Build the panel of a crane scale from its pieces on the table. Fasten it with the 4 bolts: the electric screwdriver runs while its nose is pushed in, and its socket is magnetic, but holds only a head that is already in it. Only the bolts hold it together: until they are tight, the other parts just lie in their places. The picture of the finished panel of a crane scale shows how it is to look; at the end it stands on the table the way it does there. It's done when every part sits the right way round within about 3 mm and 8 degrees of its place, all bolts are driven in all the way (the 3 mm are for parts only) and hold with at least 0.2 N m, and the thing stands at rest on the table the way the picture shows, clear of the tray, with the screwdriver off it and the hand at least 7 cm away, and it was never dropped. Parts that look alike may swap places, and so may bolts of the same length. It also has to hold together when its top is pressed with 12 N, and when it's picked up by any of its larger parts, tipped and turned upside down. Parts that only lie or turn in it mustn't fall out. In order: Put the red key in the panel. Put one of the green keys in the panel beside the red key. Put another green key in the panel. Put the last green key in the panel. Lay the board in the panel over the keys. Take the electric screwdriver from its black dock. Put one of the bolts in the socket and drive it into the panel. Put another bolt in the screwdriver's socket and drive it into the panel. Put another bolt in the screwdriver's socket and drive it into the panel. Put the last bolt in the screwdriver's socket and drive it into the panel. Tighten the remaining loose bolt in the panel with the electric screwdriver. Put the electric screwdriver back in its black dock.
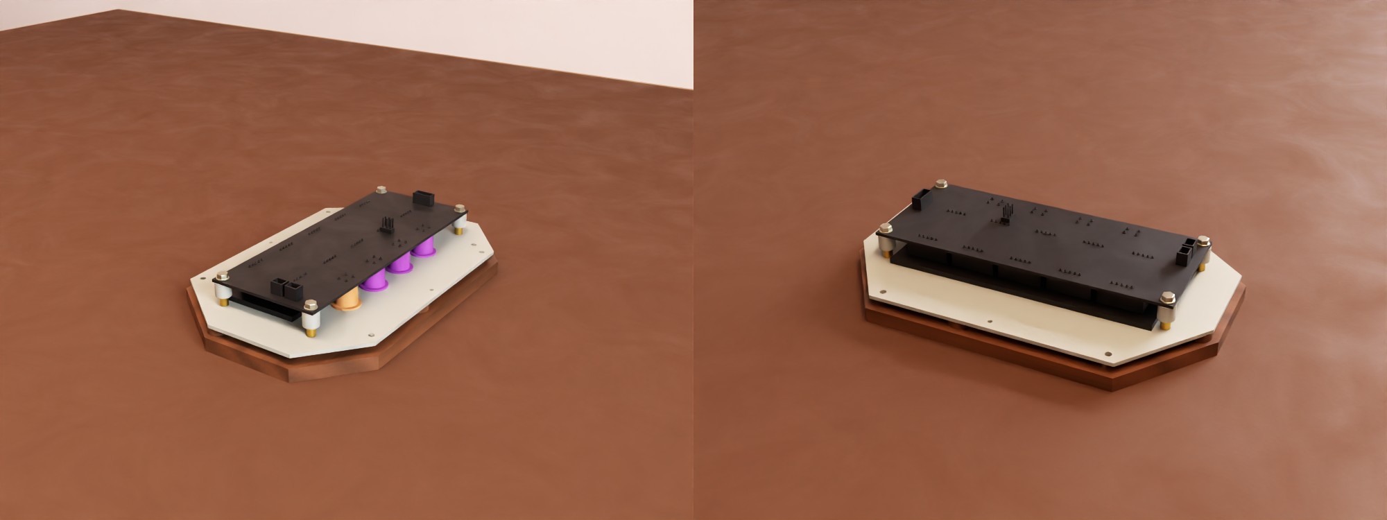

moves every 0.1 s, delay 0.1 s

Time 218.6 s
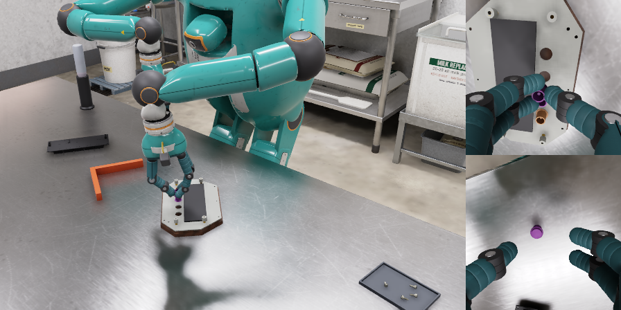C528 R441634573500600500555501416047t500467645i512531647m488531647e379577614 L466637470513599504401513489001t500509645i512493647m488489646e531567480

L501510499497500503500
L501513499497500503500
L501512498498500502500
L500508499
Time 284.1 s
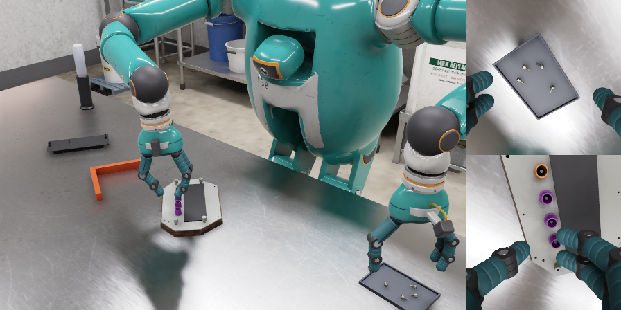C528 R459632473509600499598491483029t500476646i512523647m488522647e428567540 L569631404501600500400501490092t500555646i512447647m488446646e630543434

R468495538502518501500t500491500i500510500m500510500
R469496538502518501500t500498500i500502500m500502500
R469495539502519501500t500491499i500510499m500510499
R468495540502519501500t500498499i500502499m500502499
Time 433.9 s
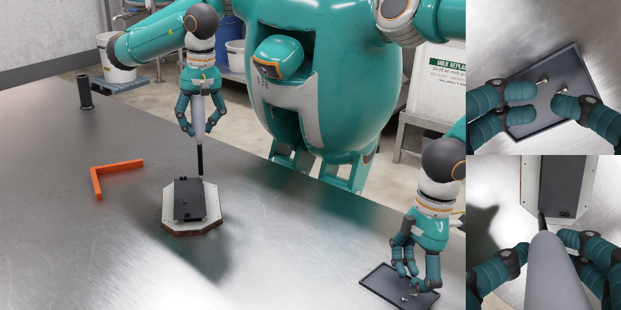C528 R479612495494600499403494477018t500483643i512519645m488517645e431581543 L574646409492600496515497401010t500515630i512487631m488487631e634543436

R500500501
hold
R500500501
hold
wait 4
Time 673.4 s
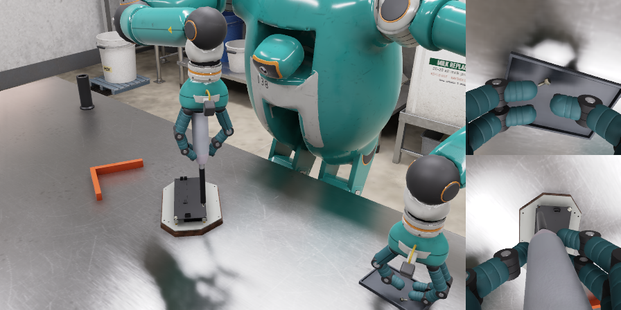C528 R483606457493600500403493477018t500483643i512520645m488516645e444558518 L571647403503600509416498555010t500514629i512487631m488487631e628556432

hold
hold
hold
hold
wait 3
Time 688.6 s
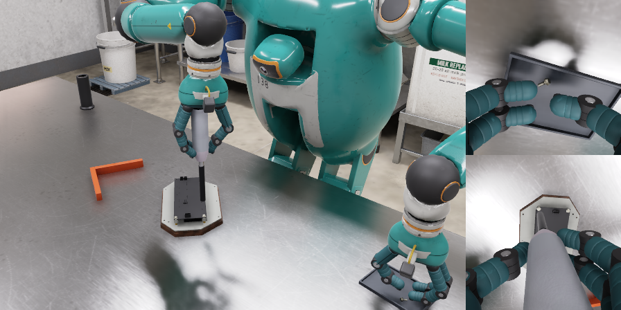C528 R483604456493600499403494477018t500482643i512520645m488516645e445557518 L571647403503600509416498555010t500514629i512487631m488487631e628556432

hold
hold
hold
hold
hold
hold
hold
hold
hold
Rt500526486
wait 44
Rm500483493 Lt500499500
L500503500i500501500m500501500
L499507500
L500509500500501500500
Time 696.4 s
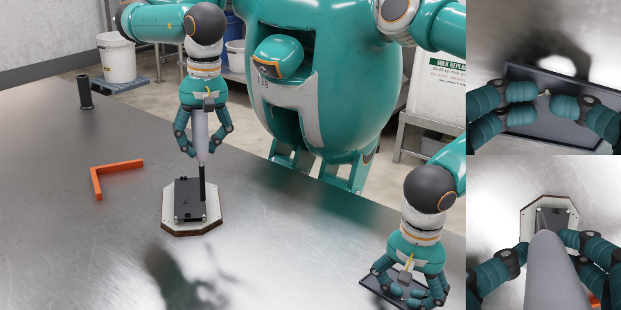C528 R483604456494600499403494477018t500482643i512520645m488516645e445557518 L571651403503600508417498556008t500513629i512488630m488488630e627560432

Lt500497500i500503501m500503500
L500501500t500495500i500505500m500505500
Lm500505500
L500501501t500496500i500505500m500505500
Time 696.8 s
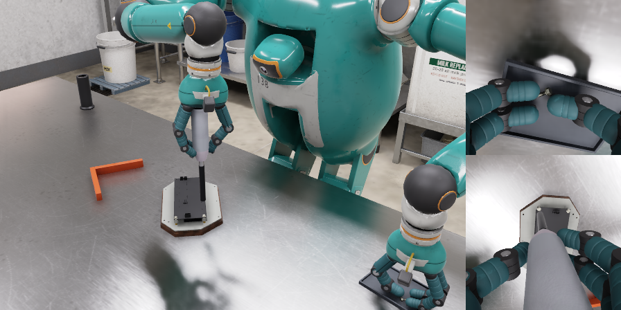C528 R483604456494600500403494477018t500482643i512520645m488516645e445557518 L571651403503600508417498556002t500510629i512491631m488491631e627559432

L500500501t500496500i500504500m500504500
Lt500500499i500501500m500501500
Lt500498498i500502499m500502498
Lt500496497i500504498m500504498
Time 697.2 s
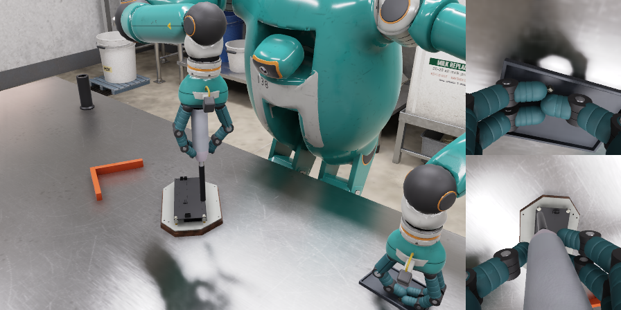C528 R483604456494600500403494477018t500482643i512520645m488516645e445557518 L571651403503600509417498556000t500507629i512495630m488494631e627559432

L500501500
Lt500498499i500502499
Li500501500m500501500
L501501500t500499500
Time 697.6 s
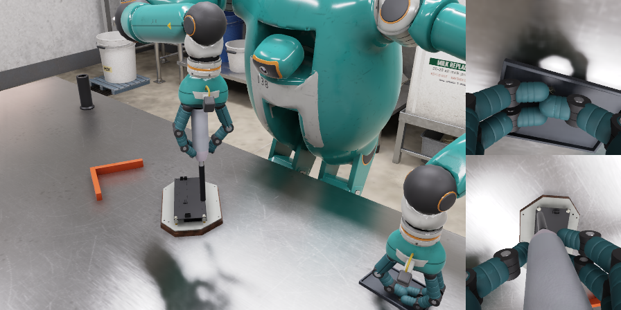C528 R483604456494600499403494477018t500482643i512520645m488516645e445557518 L571651403503600509417498556000t500506628i512496629m488497630e627560432

hold
hold
Lt500498499
hold
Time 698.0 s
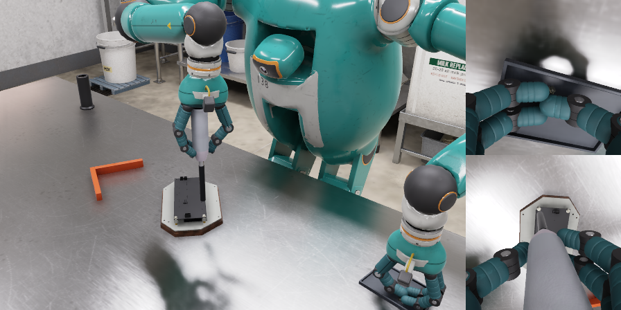C528 R483604456494600500403494477018t500482643i512520645m488516645e445557518 L571651403503600509417498556000t500506628i512496629m488496630e627560432

hold
Le502508502
L500499500
L500495500
L499489499
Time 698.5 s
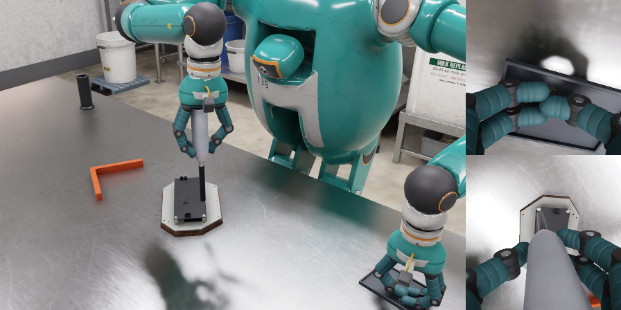C528 R483604456494600500403494477018t500482643i512520645m488516645e445557518 L571651404503600509417498556000t500506628i512496630m488496630e628561432

L500485499
L500484500
hold
L500497500
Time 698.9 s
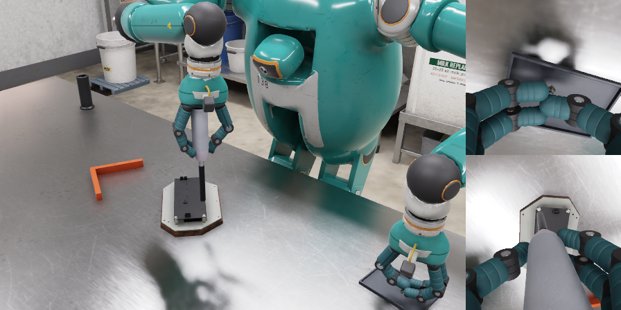C528 R483604456493600499403494477018t500482643i512520645m488516645e445557518 L571645403503600508417498556000t500506628i512496630m488496630e629558433

hold
hold
hold
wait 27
R500498500499501499500 L500498500500500501500
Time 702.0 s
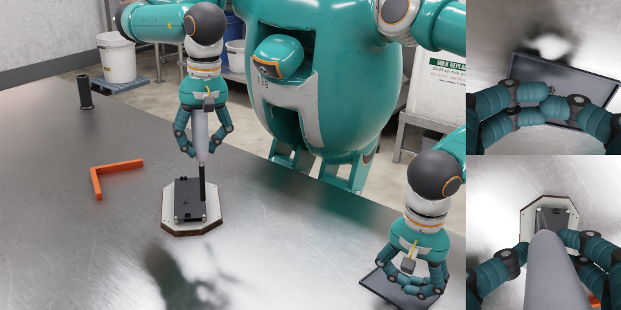C528 R483604456494600499403494477018t500482643i512520645m488516645e445557518 L571645403503600509417497556000t500506628i512496630m488496630e629557433

R501492499496502497500 L500491500501501504500
R501485498492504494500e488496510 L499483501501504508500
R502475497488506489500 L493475505502507515500
R501468497484508485500 L483472509502510521500
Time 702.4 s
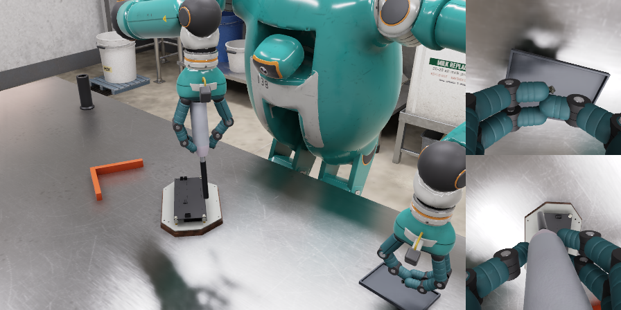C528 R483598455502599489401500483018t500482643i512520645m488516645e441556522 L569638404491599511421486560000t500506628i512496630m488496630e633551435

R502466497482509484500 L471479512500510523500
R502470496484509485500 L462489516500510523500
R502478496488507489500 L458494517500510523500
R501487497493504493500 L457495517499509523500
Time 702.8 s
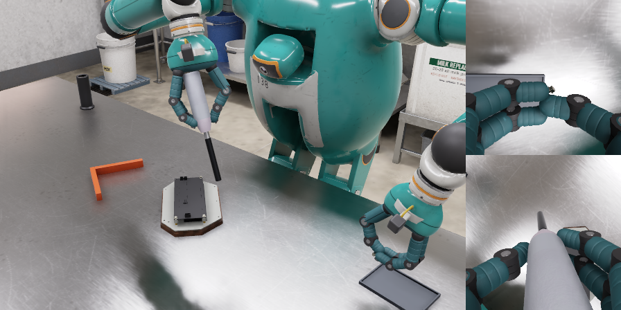C528 R485585453520591463402519493018t500482643i512520645m488516645e433559530 L551631411457589515443460572000t500505628i512496630m488496630e636549437

R500494499 L456497518498508523500
R500498500499500499500 L456499519498508523500
L455499519497508523500
L455498519496507524500
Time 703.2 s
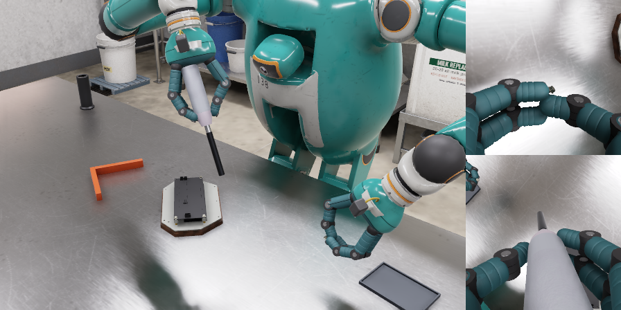C528 R485584452522590462402521493018t500482643i512520645m488516645e433560531 L534630419435573519465449578000t500505628i512496630m488496630e635560437

L455497519495506524500
L456497518495505523500e491545505
L457496517495505521500
L459497516495504519500
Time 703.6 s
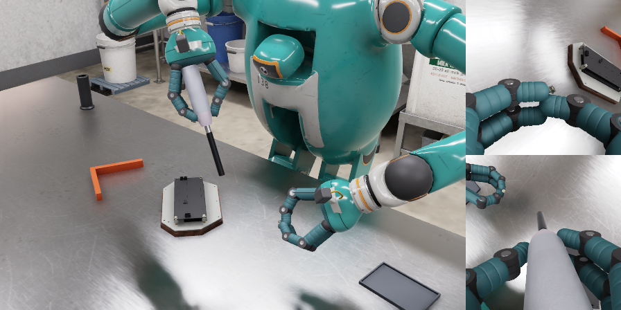C528 R485584452522590462402521493018t500482643i512520645m488516645e432560531 L514628427416549521490447584000t500505628i512496630m488496630e632579439

L461497516496503514500
L467498514498502508500m500502499
L475498510t500498499i500502499
L485500507
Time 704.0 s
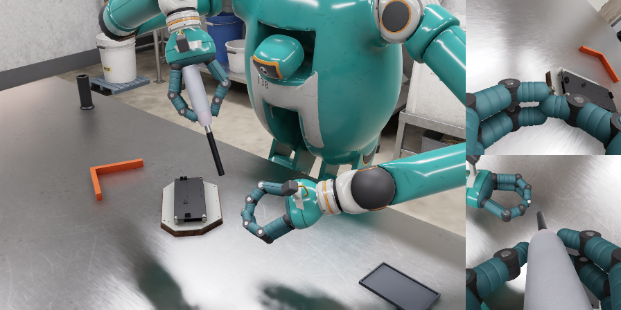C528 R485584452521590462402521493018t500482643i512520645m488516645e432560531 L500627432410538522500449586000t500505628i512496630m488496630e623590439

L494500504t500497499m500503499
L499500501t500496498i500503498m500503498
hold
hold
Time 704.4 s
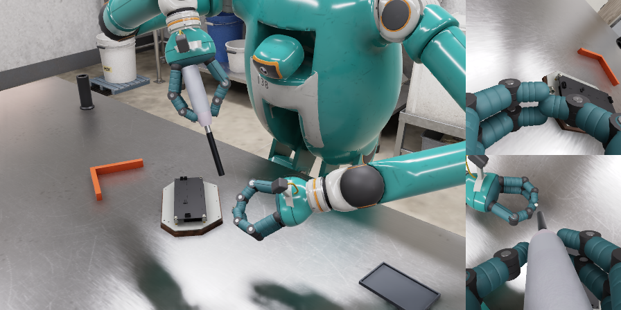C528 R485584452522590462402521493018t500482643i512520645m488516645e432560531 L498627433410538522500449586000t500505628i512496630m488497630e622590439

Li500503499
hold
Lm500503499
Lt500497498
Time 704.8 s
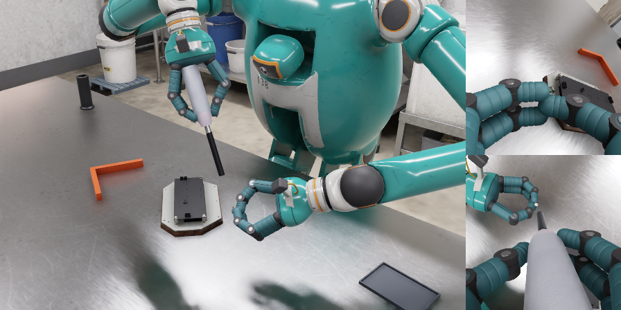C528 R485584452522590462402521493018t500482643i512520645m488516645e432560531 L498627433410538522500449586000t500505629i512497630m488497630e622590439

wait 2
Lt500497499m500502499
Li500502499
hold
Lt500498499
hold
Lm500502499
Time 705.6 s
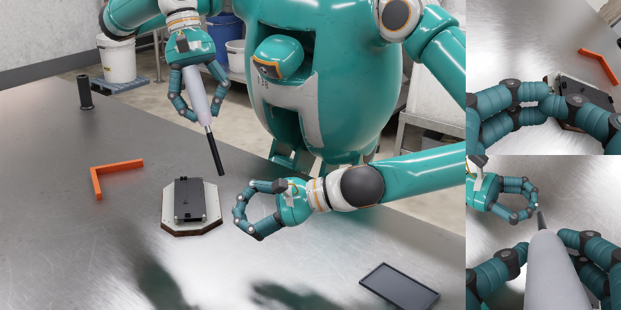C528 R485584452522590462402521493018t500483643i512520645m488516645e432560531 L498627433410538522500449586000t500505629i512497630m488497630e622590439

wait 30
Rt500527486
hold
hold
hold
hold
hold
hold
hold
hold
hold
R502501499501502500500
R505505496502506500500
R509510492504509499500
R512514489505511498500
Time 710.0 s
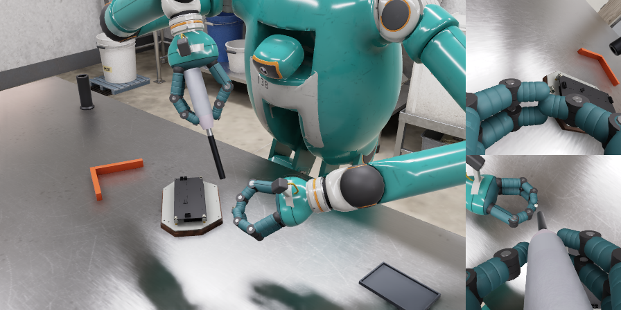C528 R487587451519591463402521502018t500483643i512520645m488516645e435560529 L498627433410538522500449586000t500505629i512497630m488497630e622590439

R512513489505511499500
R510510491504510499500
R506505495502506499500
R502502499
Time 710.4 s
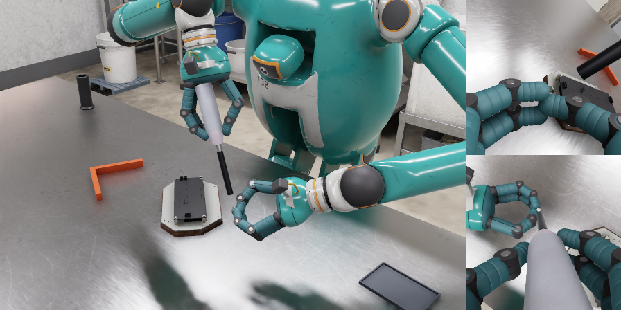C528 R491591447516593466404523516018t500483643i512520645m488516645e439561524 L498627433410538522500449586000t500505629i512497630m488497630e622590439

R500500500500501500500
hold
hold
hold
hold
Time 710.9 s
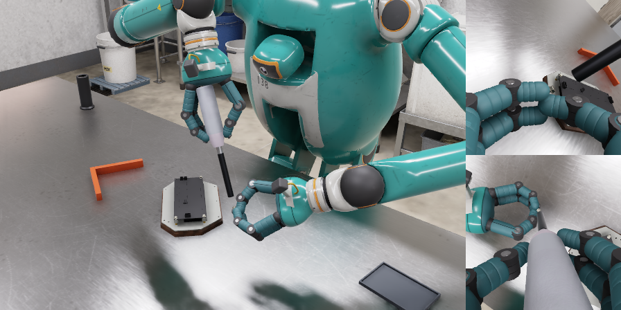C528 R491592447516593466404523517018t500483643i512520645m488516645e439562523 L498627433410538522500449586000t500505629i512497630m488497630e622590439

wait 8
L500499501
L499498503
L499496504
L499494504500501500500
L499493503
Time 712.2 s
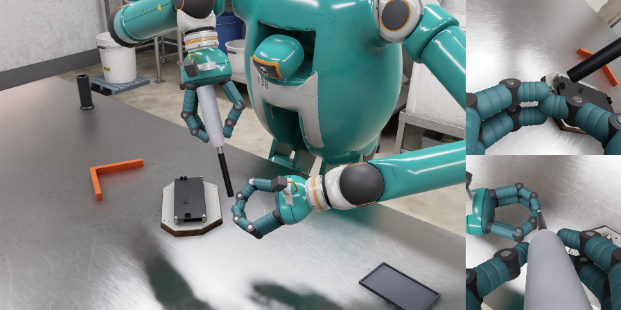C528 R491592447516593466404523517018t500483643i512520645m488516645e439562523 L498626434410538522500449586000t500505629i512497630m488497630e622589438

L498494503501501500500
L499495502501501499500
L500497502
L500497501500501500500
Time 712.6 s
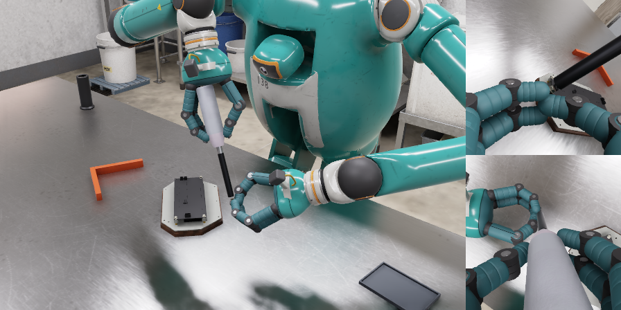C528 R491592447516593466404523517018t500483643i512520645m488516645e439562523 L498623435411538524501448585000t500505629i512497630m488497630e622587437

hold
L499498500
hold
L500499500
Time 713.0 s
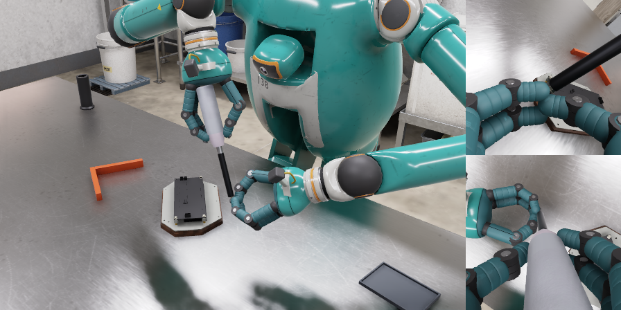C528 R491592447516593466404523517018t500483643i512520645m488516645e439561524 L497623436411538525501448585000t500505629i512497630m488497630e622587437

hold
L500499501
L500500502
hold
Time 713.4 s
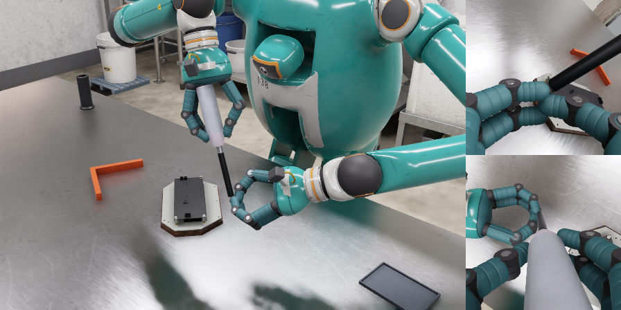C528 R491591447516593466404523517018t500483643i512520645m488516645e439561524 L498623436411538525501448585000t500505629i512496630m488497630e622587437

L500500500
L499499499
hold
L499499499
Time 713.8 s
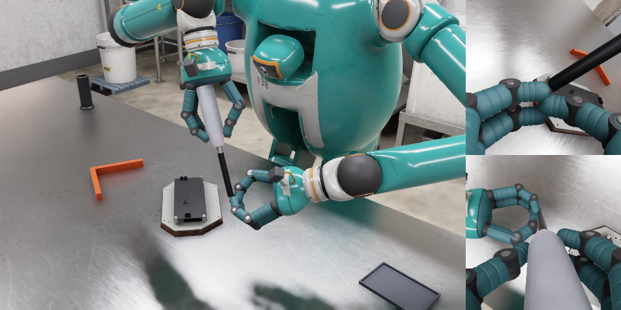C528 R491592447516593466404523517018t500483643i512520645m488516645e439561524 L497623436411538525501448585000t500505629i512496630m488497630e621587437

L500499500
L501499501
L502499501
Lt500496497i500504498m500504498
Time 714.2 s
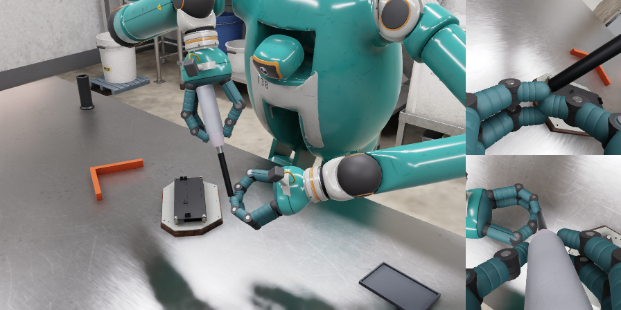C528 R491591447516593466404523517018t500483643i512520645m488516645e439561524 L498622436411538525501448585000t500505629i512496630m488497630e622587437

L499499500t500498499i500502499m500502499
hold
L499498501
Lt500496498i500504498m500504498
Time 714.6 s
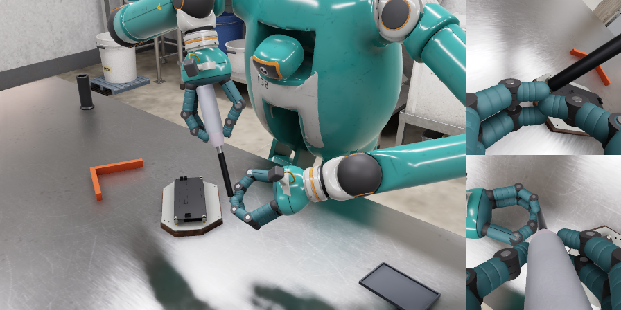C528 R491591447516593466404523517018t500483643i512520645m488516645e439561524 L497622436411538525501448585000t500504629i512496631m488497631e622587437

Rm500483494 Lt500496497
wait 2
Rm500483493
hold
Lt500498498i500504498m500503498
Lt500498499i500503499m500502499
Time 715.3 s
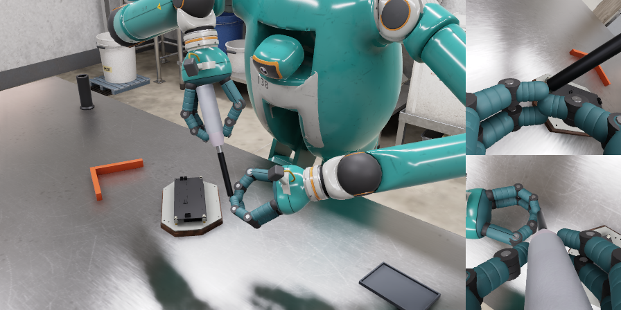C528 R491591447516593466404523517018t500483643i512520645m488516645e439561524 L497622436411538525501448585000t500504629i512496631m488497630e622587437

L500500500t500499499
L500501500i500502499
L501502499m500502499
L502504498t500499499
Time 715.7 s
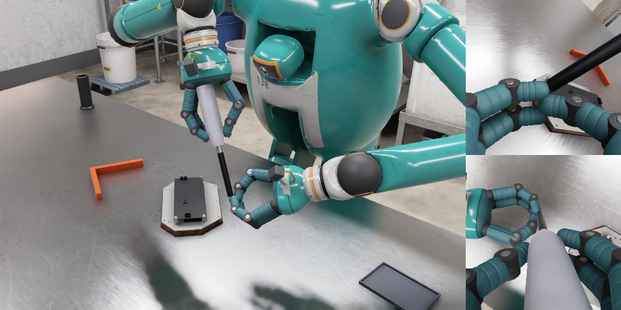C528 R491591447516593466404523517018t500483643i512520645m488516645e439561524 L497622436411538525502448585000t500504629i512496631m488497631e622587437

L502506498m500501499
L502508498
L502507498
L502504498t500499500i500500499m500500499
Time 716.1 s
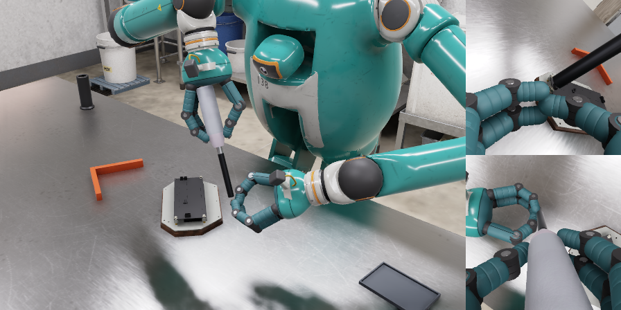C528 R491592447516593466404523517018t500483643i512520645m488516645e439562523 L498625435411538525501448585000t500505629i512496631m488496631e622589438

L501502499
hold
Lm500501500
hold
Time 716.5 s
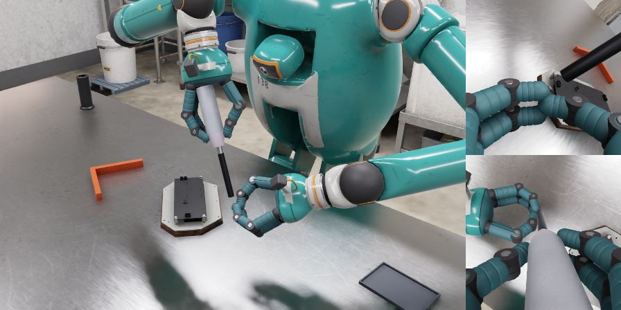C528 R491592447516593466404523517018t500483643i512520645m488516645e439562523 L498626435411538525501448585000t500504629i512495631m488496631e622590438

Li500501500
hold
hold
Lt500500499
